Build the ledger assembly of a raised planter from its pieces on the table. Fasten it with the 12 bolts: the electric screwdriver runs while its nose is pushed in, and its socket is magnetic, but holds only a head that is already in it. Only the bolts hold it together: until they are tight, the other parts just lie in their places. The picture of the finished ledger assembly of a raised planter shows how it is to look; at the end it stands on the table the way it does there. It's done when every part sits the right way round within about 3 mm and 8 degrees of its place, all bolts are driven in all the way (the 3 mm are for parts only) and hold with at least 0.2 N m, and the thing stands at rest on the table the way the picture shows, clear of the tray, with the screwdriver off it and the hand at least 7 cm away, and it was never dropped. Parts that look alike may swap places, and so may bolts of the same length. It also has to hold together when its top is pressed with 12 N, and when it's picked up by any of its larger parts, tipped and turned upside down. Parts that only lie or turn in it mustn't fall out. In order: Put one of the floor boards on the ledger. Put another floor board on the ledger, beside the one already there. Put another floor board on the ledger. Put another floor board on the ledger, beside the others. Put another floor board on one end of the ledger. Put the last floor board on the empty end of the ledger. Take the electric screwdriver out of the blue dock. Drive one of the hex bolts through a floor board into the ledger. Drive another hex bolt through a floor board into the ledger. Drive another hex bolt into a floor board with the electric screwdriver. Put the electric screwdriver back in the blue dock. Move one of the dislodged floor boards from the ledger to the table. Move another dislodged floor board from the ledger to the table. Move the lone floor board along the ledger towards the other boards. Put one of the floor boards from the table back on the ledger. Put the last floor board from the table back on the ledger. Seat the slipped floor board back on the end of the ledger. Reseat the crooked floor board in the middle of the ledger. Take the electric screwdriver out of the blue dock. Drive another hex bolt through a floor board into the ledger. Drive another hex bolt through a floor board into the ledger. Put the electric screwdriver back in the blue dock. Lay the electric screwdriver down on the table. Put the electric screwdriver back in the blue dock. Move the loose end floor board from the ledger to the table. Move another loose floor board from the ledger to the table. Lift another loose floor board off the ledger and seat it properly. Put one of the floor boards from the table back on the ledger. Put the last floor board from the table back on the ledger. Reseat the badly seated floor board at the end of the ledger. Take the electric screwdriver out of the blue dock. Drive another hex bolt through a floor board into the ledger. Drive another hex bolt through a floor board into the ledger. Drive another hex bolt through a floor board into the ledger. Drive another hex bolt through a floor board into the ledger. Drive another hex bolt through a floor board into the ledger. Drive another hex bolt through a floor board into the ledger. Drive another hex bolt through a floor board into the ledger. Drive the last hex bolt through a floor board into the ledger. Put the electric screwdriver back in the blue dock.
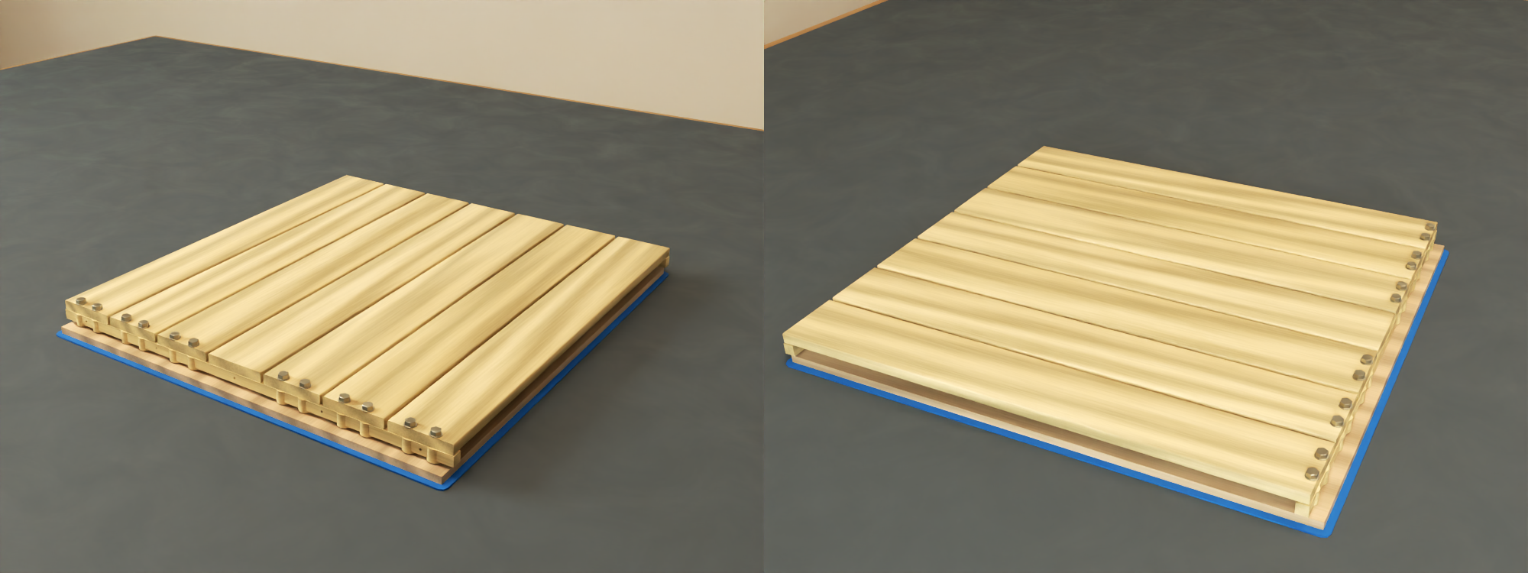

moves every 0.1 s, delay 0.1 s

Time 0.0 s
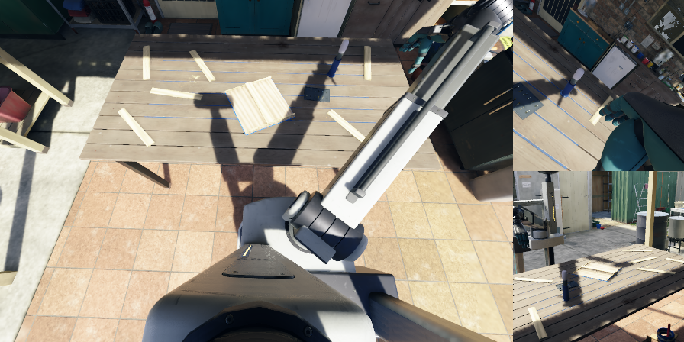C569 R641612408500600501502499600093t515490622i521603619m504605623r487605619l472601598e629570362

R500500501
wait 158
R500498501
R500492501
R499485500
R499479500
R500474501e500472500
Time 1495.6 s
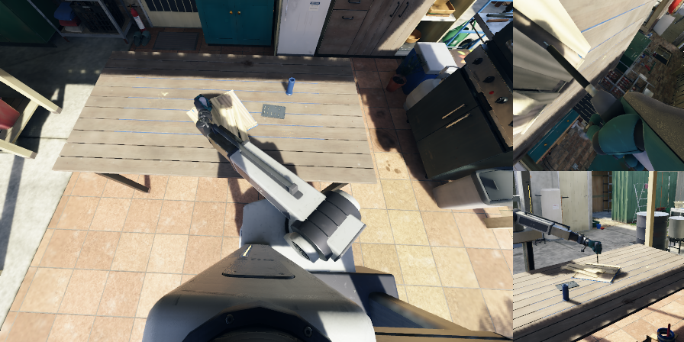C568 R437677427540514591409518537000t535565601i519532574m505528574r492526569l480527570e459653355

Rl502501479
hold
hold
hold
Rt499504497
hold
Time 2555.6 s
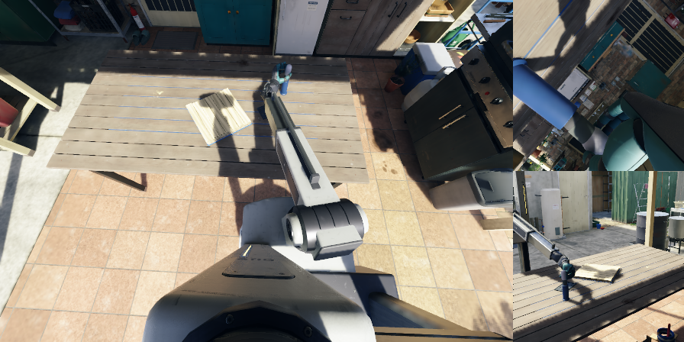C569 R552686476587500550450500587027t515525622i521568622m503567623r487567620l472570608e526673405

hold
hold
Rm501485494r501491497
hold
hold
Rr500492498
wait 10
R500498501
R499496501
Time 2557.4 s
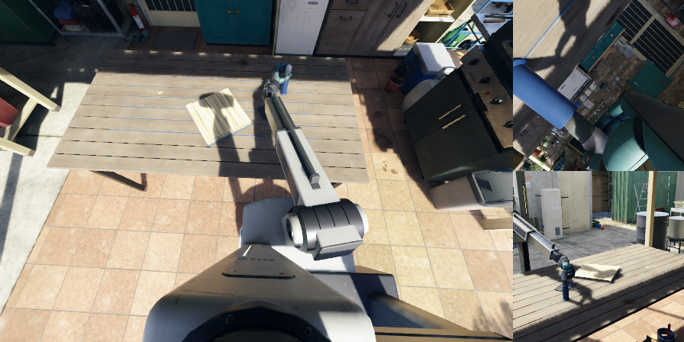C569 R552685476587500550450500587027t516525622i521568622m505567623r487566620l472566608e526672405

R499494501t504540480
R500493501
R500486500
R501476499
R501469499
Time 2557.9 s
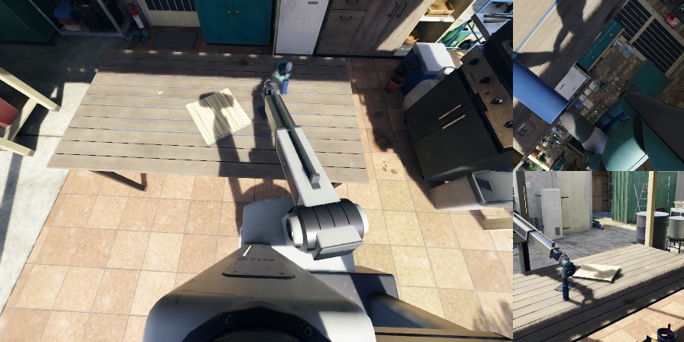C569 R545676476587500549451501587027t516525622i521568622m505567623r487566620l472566608e519663404

R501467501m500484493
R501469501
R501468500
R500467500
R500468501
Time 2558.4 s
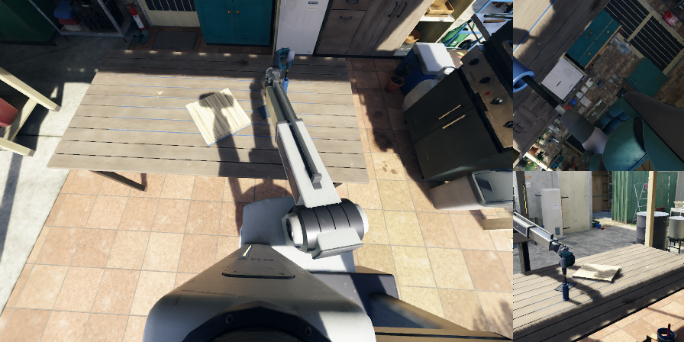C569 R545658476587500549451501587027t516525622i521568622m504567623r487566620l472566608e519648404

R500476501t503540480
R501489500i500478493r501493498
Rt500539481
hold
hold
Rt499539481
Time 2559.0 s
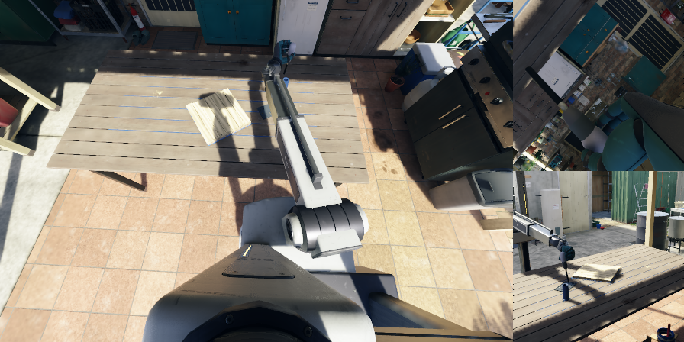C569 R545652476587500549451500587027t518526622i521569622m504566623r487564620l472566608e519643404

hold
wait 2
Rt499539481
hold
hold
Rt498539481
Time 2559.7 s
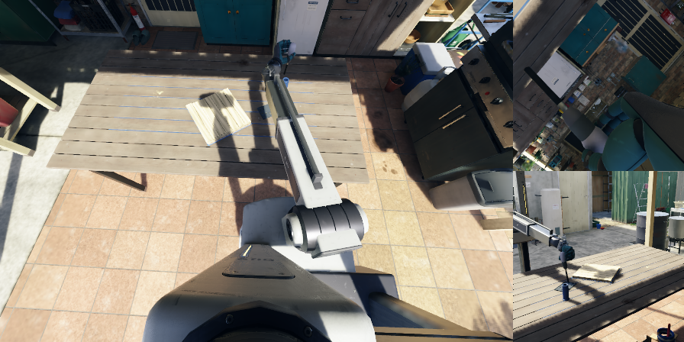C569 R545652476587500549451500587027t517526622i521569622m504566623r487565620l472566608e519643404

hold
hold
Rm501484493
hold
hold
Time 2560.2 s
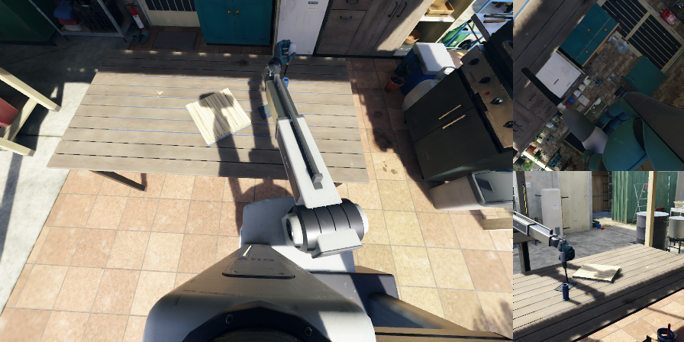C569 R545652476587500549451500587027t516526622i521568622m504567623r487565620l472566608e519643404

Rt499538481
hold
hold
Ri499479494
hold
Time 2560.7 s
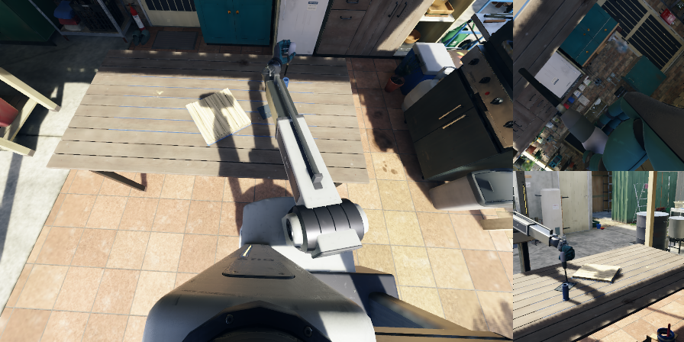C569 R545652476587500549451500587027t516525622i521568622m504567623r487566620l472566608e519643404

hold
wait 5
Rm500483493
hold
hold
Rt500538482
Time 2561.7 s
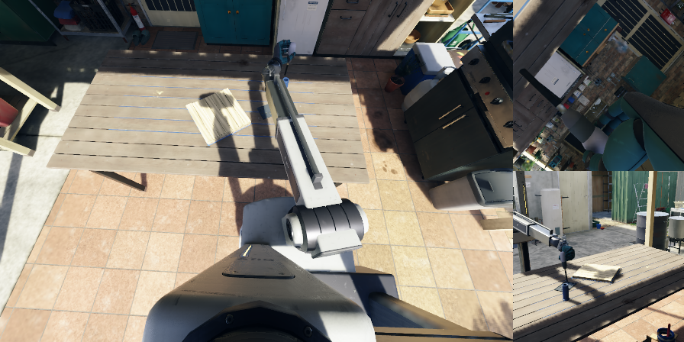C569 R545652476587500549451500587027t515525622i521568622m503567623r487566620l472566608e519643404

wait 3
Rt499538482
Ri499478493
hold
hold
Rm502483492
hold
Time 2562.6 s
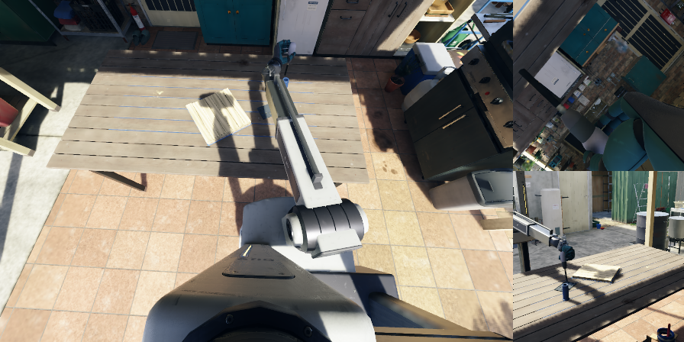C569 R545652476587500549451500587027t515525622i520568622m504567623r487566620l472566608e519643404

hold
R507497497498501505500
R514494494495501510500
R520494488493501513500
R522497483493501515500
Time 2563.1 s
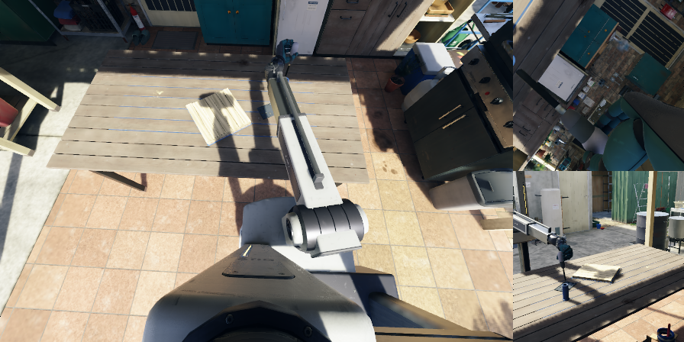C569 R551651472586517547452499588027t515525622i520568622m505567623r487566620l472566608e524637401

R521501480493501516500
R519503480493501515500
R519506479493501515500
R518508477492501515500
R518509475492502515500t500539482
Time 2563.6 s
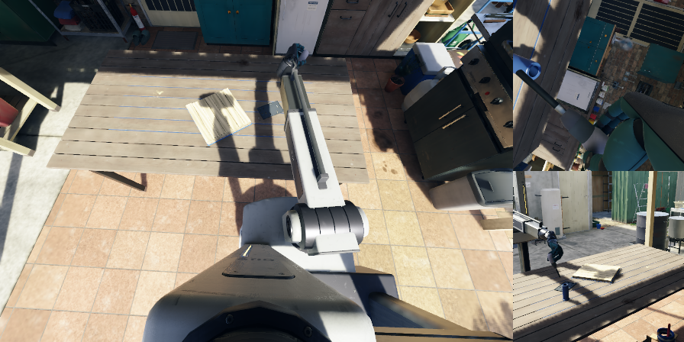C569 R560655462579544543454498589027t515525622i520567622m505567623r487566620l472566608e536628392

R517511474493502515500
R518514473493502515500
R519515471492501515500t501539482i500479494
R518515471492501516500
R517516472493501516500
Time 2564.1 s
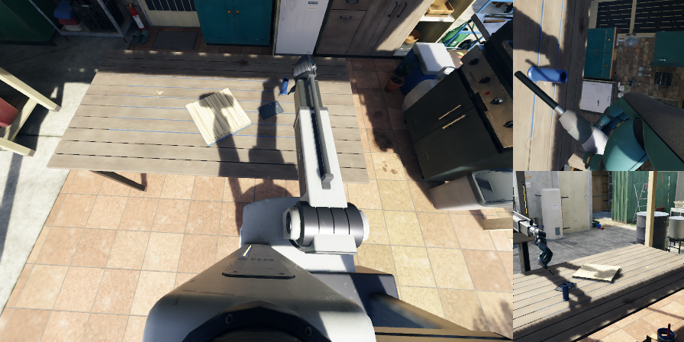C569 R569663446564569533456497590027t515525622i521567622m505566623r488566620l472566608e549625381

R516519473493502515500i499480494
R515521473492502514500
R512523473492501514500
R511524473493501514500
R509525474493501514500
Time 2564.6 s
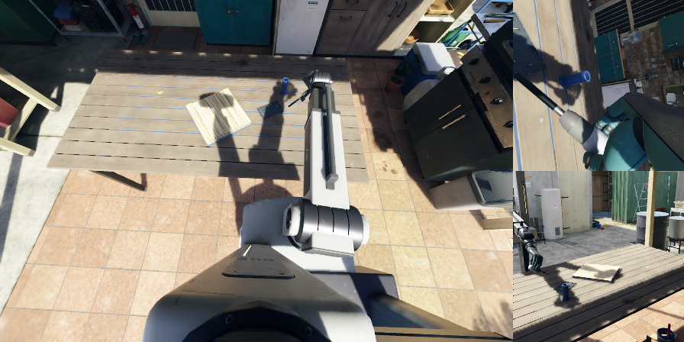C569 R582679431544587523459497591027t515525622i521567622m506566623r488566620l472566608e570631371

R507527475493501514500t502539482
R507527477493501513500
R509526478493502513500
R509528480493502513500
R507531481493501513500
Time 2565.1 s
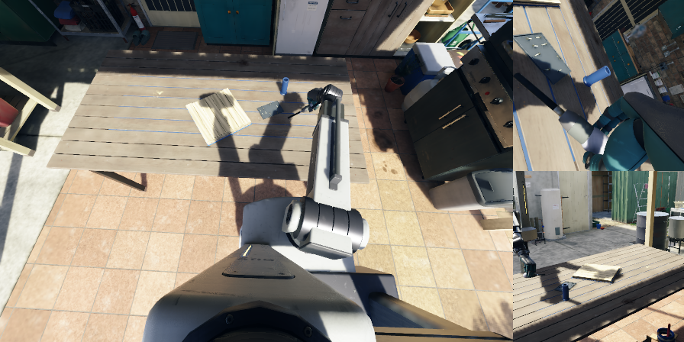C569 R585697417520598509462499592027t515525622i521567622m506566622r488566620l472566608e581640365

R504531484494501512500
R503530487495501510500
R502525492496500507500
R502520496497500505500
R501511498t503539482m499483493
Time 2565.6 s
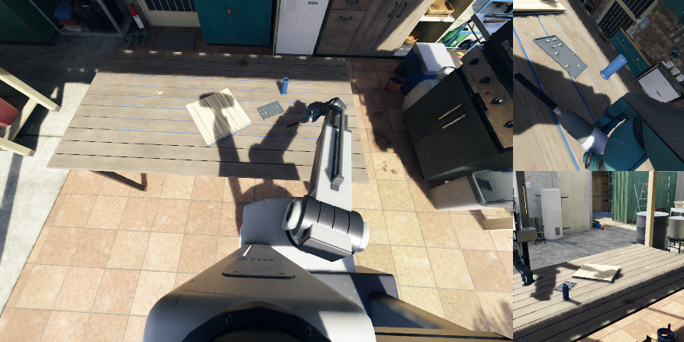C569 R586710411506600503462500593027t515525622i521567622m506566622r488566620l472566608e589652364

hold
R500500500
Ri499479493m501484493r501493498
hold
hold
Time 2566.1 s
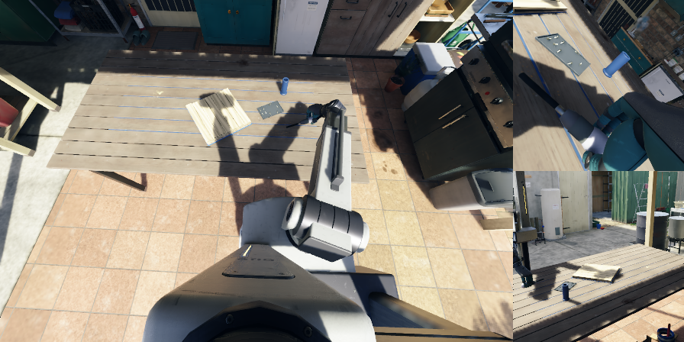C569 R586711411505600502462500593027t515525622i521567622m504566622r488565620l472566608e589653364

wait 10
Rr501494498
hold
hold
hold
Rr500495499
hold
hold
Rr501494498
Rr501493498
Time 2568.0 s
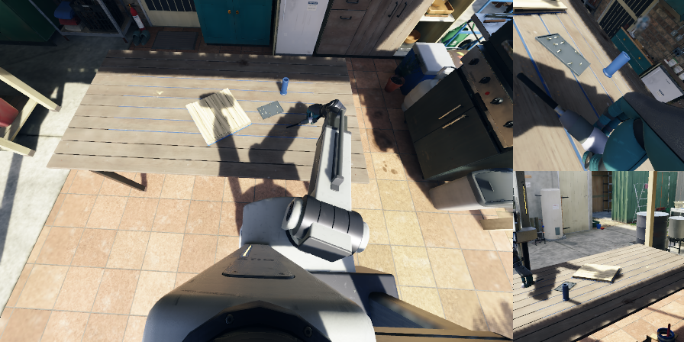C569 R586711411506600502462500593027t515525622i521567622m504566622r488565620l472566608e589653364

hold
Rr500494499
hold
hold
Rr501493498
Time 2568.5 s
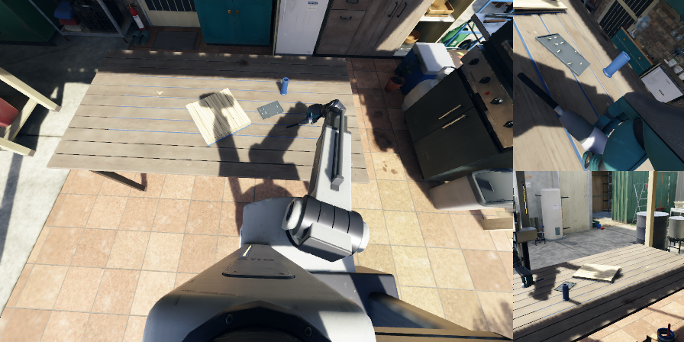C569 R586711411506600502462500593027t515525622i521567622m504566622r488565620l472566608e589653364

hold
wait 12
R499503502500500502500
R498507504499500503500
R497509505499500503500
R497509505499500503500
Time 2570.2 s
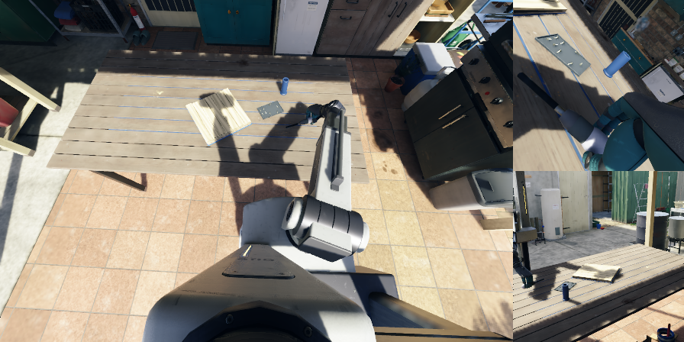C569 R585714412502600501462500593027t515525622i521567622m504566622r488565620l472566608e589656365

R498510504499500503500
R499509504499500503500i499478493
R500505503
hold
hold
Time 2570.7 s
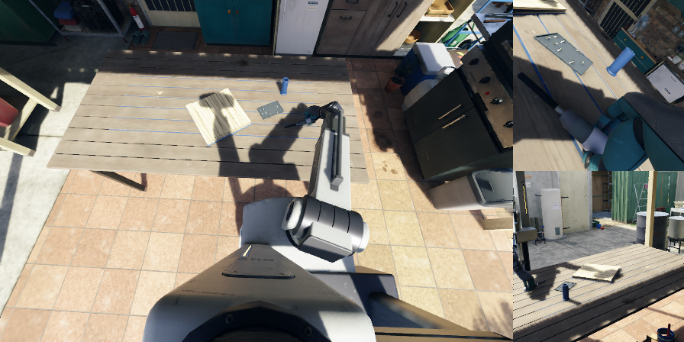C569 R584718414499600500462499593027t515525622i521567622m504566622r488565620l472566608e590659368

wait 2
R500500500
R500501501
R500502501
hold
R501501500
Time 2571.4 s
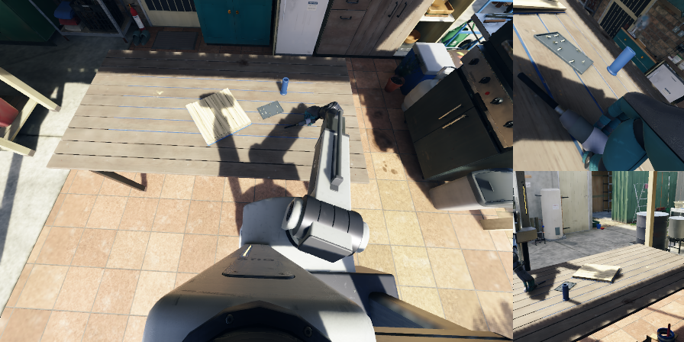C569 R584718414499600500462499593027t515525622i521567622m504566622r488565620l472566608e590660368

R501502500
hold
R500501501
R500502501
R501502501
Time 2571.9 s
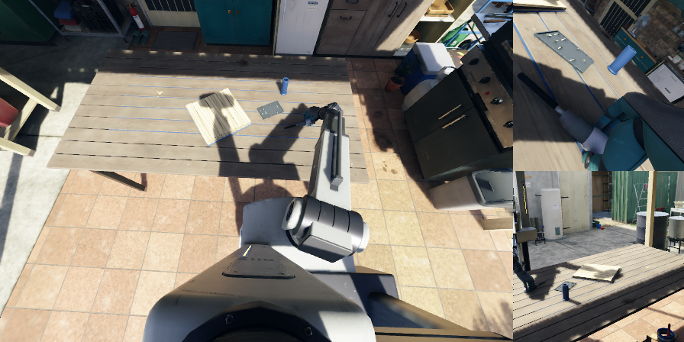C569 R584720414499600500462499593027t515525622i521567622m504566622r488565620l472566608e591661368

R500499500
R500499500
Rr500494498
hold
hold
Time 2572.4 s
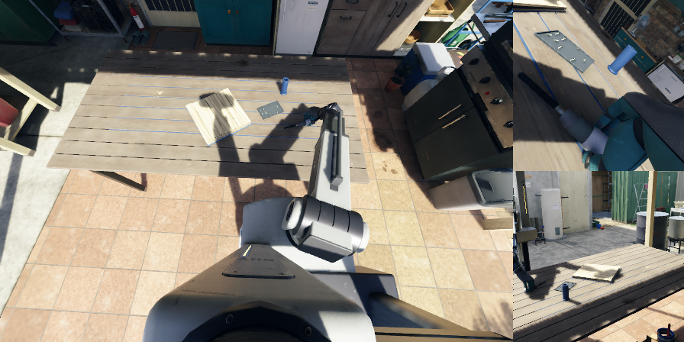C569 R584720414499600500462499593027t515525622i521567622m504566622r487565620l472566608e591661368

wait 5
Rt503539483
hold
hold
Rr501495499
Rt502539482
hold
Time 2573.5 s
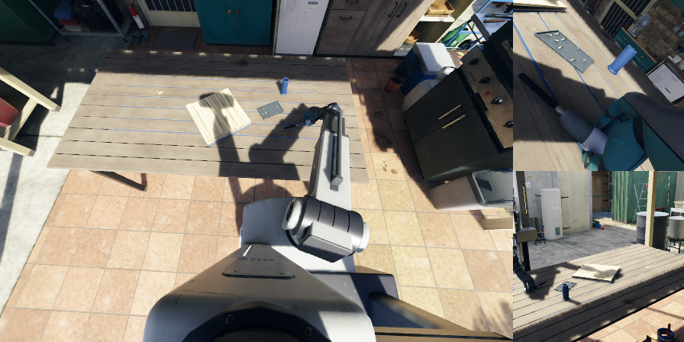C569 R584720414499600500462499593027t516525622i521567622m504566622r488565620l472566608e591661368

hold
Rr500494498
hold
hold
Rr501495499
hold
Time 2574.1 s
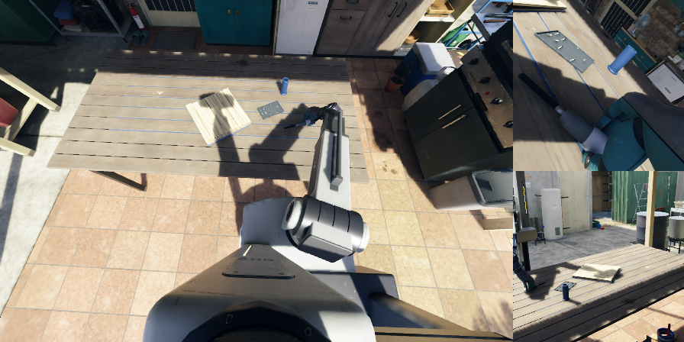C569 R584720414499600500462499593027t516525622i521567622m504566622r487564620l472566608e591661368

hold
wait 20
R501500501
R501501501t501529489i500484495m500489495r500496499
Rt500509498i500495499m500497499r500499500
Rt500501500i499500500m501500500r500499500
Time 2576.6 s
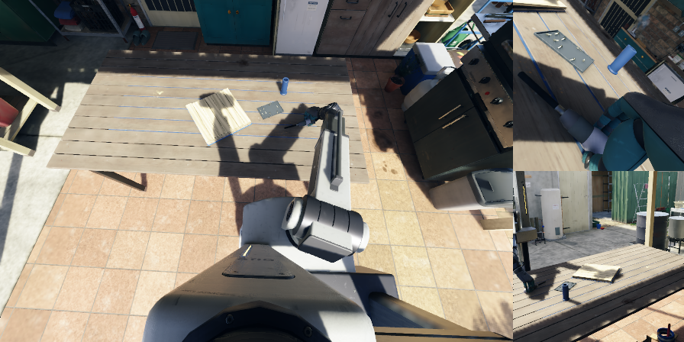C569 R584720414499600500462499593028t516524622i521567622m504566622r488565620l472566608e591661368

Rt500501500i499500500m500499500r500499500
Rt500501500i500501500m500501500r500501500l500501500
Rt500501499l500502500
Rr500502500
Rr500501500
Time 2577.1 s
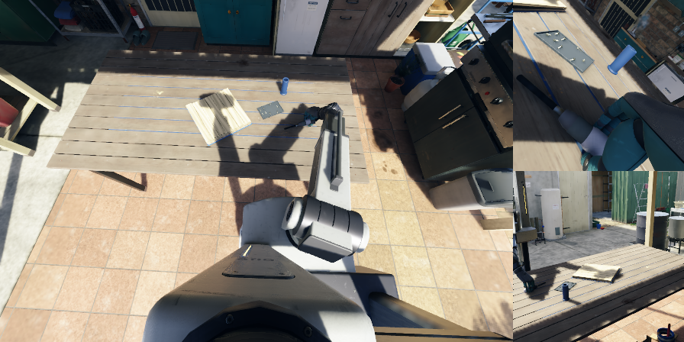C569 R585720414499600500462499593031t516522622i521569623m504568623r488566620l472567608e591661368

Rt499502499i500503500m500504500r500506499l500507500
Rt499502500m500505500
Rt498502500m500503500
Rt499501500l501501500
Rt500497500i500502500m500503500r500503500l501502500
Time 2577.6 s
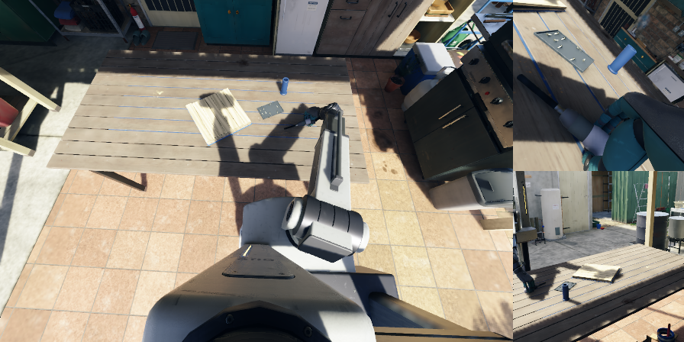C569 R585720414499600500462499593033t515524622i521572623m504572623r488572619l472574608e591661368

Rt500493500i500506500m500506500r500507500l501505499
Rt500491500i500507500m500508500r500508500l500508499
hold
hold
hold
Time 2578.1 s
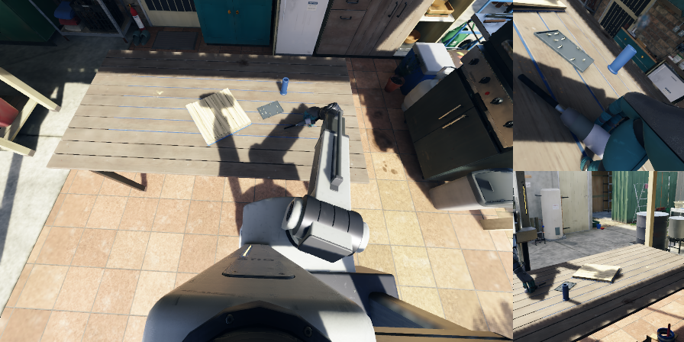C569 R585720414499600500462499593050t515515622i521580623m504580623r487580619l472582606e591661368

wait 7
Rt500499500i500502500m500502500r500502500l500502500
R500497501t500497500i500504500m500503500r500503500l500503499
R500494501
R501493500
R500493500
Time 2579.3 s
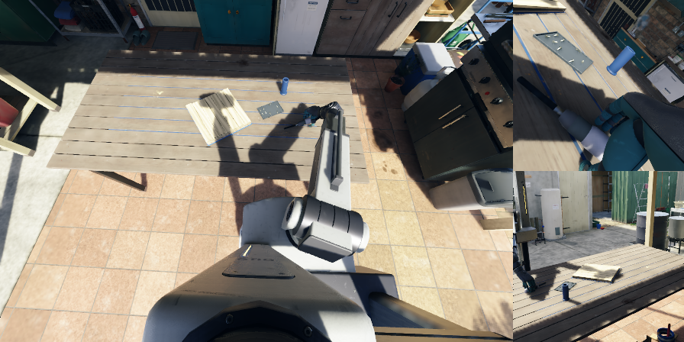C569 R585717414499600500462499593056t514512622i521583623m504583623r487583619l472585606e591659368

R495491499
R488490497
R485490496
R486491496
R487491496
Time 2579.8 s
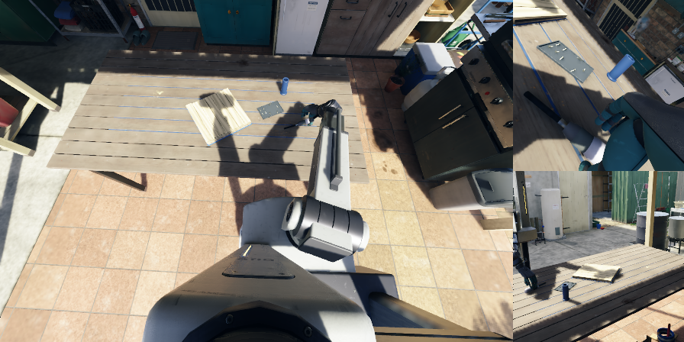C569 R578712412499600500462499593056t515512622i521583623m504583623r487583619l472585606e586655366

R486491497
R490494498
R496498500
hold
hold
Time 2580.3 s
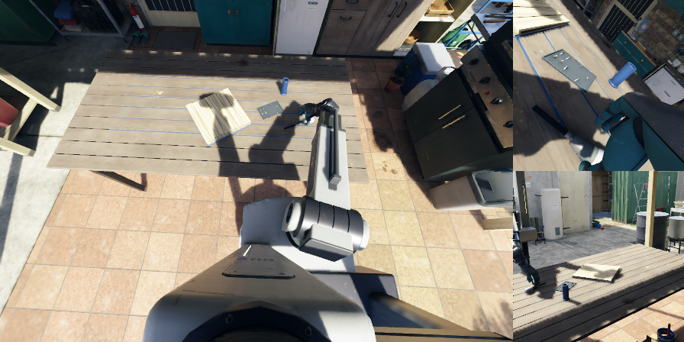C569 R575710411499600500462499593056t515512622i521583623m504583623r487583619l472585606e582652365

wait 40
Rt500499500i500497500
R495501499500501501500t500503500i500494500m500496500r500496500l500497501
R486503496499503502500t500506500i500491500m500493500r500493500l500493502
R480505494499504502500t500510500m500490500r500490500l500490502
R480507495499504503500t500509500i500495500m500493500r500495500l500494501
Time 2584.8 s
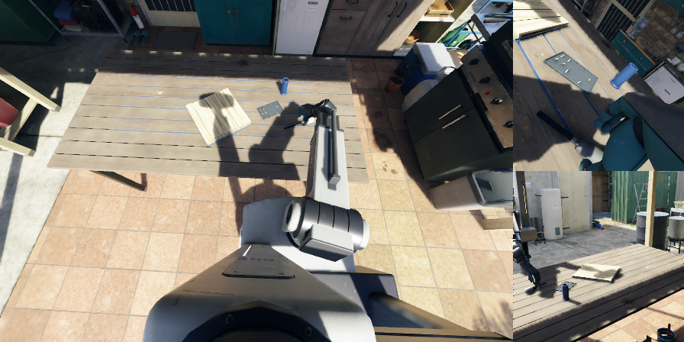C569 R569711410497600499466499594044t515517622i521575623m504576623r487577619l472578607e578653363

R480506495499504503500t500507500i500497500m500495500r500495500l500495501
R479505495498504503500t500505500i500497500m500496500r500496500l500496500
R485504496499504503500t500496500i500499500m500498500l500497500
R493502499t501508497i500492499m500495499
Rt503522493i500485498m500492498
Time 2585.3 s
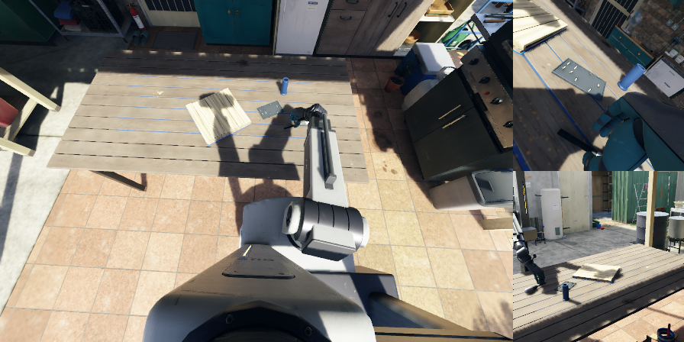C569 R561713408492600498472499596032t515523621i521571622m504570623r488571619l472572608e571655360

Rt504533487i500480496m500490497
R501500500t503524490i500486497
Rt498483506i500512502m500507502
Rm500509503
hold
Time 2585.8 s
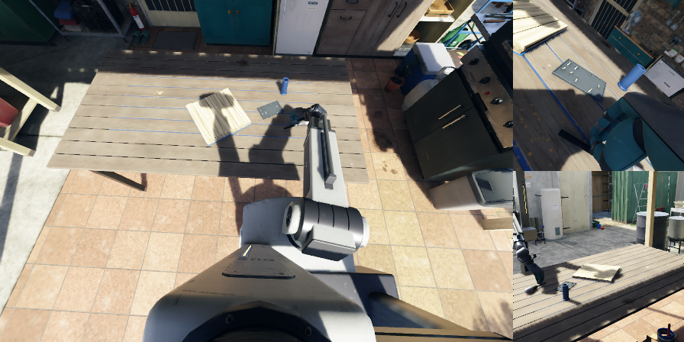C569 R561713407492600498472499596023t515530621i521568623m504569623r488571619l472572608e571655360

hold
hold
hold
hold
R501502501
R501505501
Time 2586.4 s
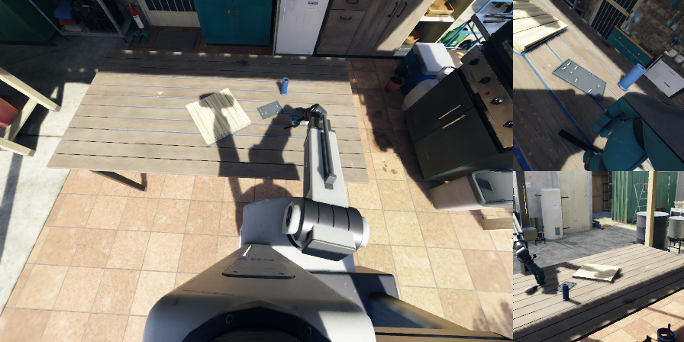C569 R561714408492600498472499596029t515525622i521570623m504570623r488571619l472572608e571655360

R501507501
R501508501
R501508501499500500500
R501509501
R501507501
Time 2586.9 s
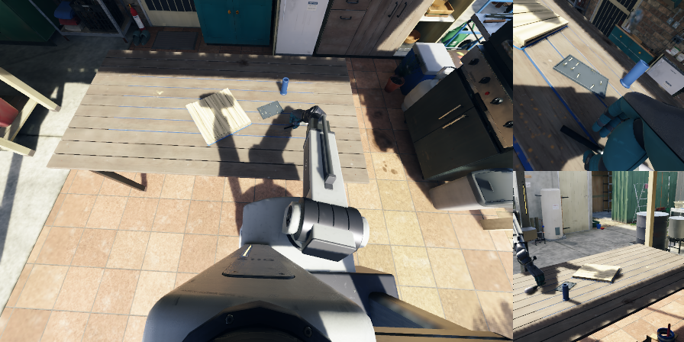C569 R561718408492600497472500596029t515525622i521570623m504570623r488571619l472572608e572659361

hold
hold
R500500500
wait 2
R501502501
R501503501
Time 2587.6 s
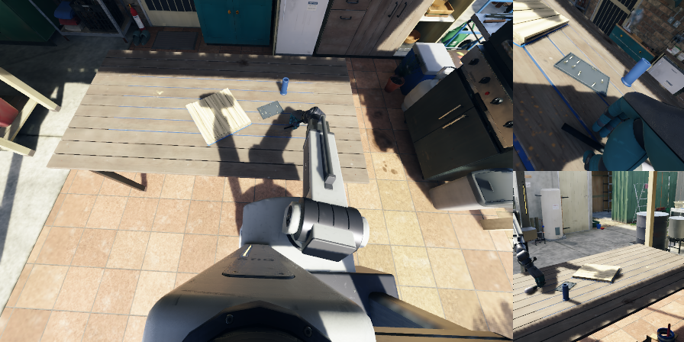C569 R561719408492600497472500596029t515525622i521570623m504570623r488571619l472572608e572660361

hold
R500502500
R500502500
R500502500
R501502500
